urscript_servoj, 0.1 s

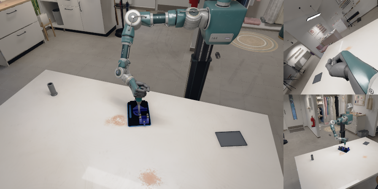R joints 62 93 -113 84 32 61 122, 395 -406 223, 18 97 -17, 98 -19 -4, 0, tips 34 66 101, 21 42 64, 6 37 68, -9 30 67, -20 28 67. Torso joints 762. Base. Camera 1165 -444 886, -75 -1 -66, -2 100 0
servoj([1.0780, 1.6146, -1.9666, 1.4621, 0.5532, 1.0595, 2.1351])
rq_move(255)
set_thumb([0.034, 0.066, 0.101])
set_index([0.021, 0.042, 0.064])
set_middle([0.006, 0.037, 0.068])
set_ring([-0.009, 0.030, 0.067])
set_little([-0.020, 0.028, 0.067])
set_torso([0.762])
set_base([0.000, 0.000, 0.0000])

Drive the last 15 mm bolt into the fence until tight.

servoj([1.0772, 1.6106, -1.9655, 1.4545, 0.5511, 1.0603, 2.1375])
set_middle([0.005, 0.042, 0.056])
set_ring([-0.011, 0.043, 0.050])
set_little([-0.022, 0.039, 0.048])
set_base([0.000, 0.000, 0.0001])
